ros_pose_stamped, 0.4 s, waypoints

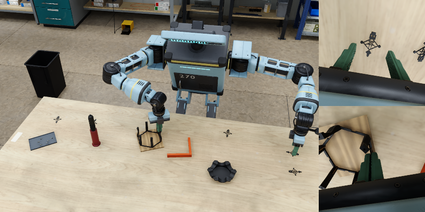R 450 -150 828, 1 0 -100, -45 89 0, 2. L 425 578 800, 0 -1 -100, 100 -9 0, 63. Base. Camera 1745 185 2098, -75 -19 -64, -23 97 -3
right_pose: {position: {x: 0.4502, y: -0.1503, z: 0.8283}, orientation: {x: -0.232, y: 0.973, z: 0.000, w: 0.004}}
right_gripper: {position: 0.0018}
left_pose: {position: {x: 0.4254, y: 0.5782, z: 0.8002}, orientation: {x: 0.740, y: 0.673, z: -0.004, w: 0.002}}
left_gripper: {position: 0.0625}
base: {forward: 0.0000, left: 0.0000, turn_left: 0.000}

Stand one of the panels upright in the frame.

right_pose: {position: {x: 0.4522, y: -0.1498, z: 0.8263}, orientation: {x: -0.232, y: 0.973, z: 0.002, w: -0.002}}
right_gripper: {position: 0.0004}
left_pose: {position: {x: 0.4251, y: 0.5788, z: 0.8007}, orientation: {x: 0.740, y: 0.673, z: -0.004, w: 0.002}}
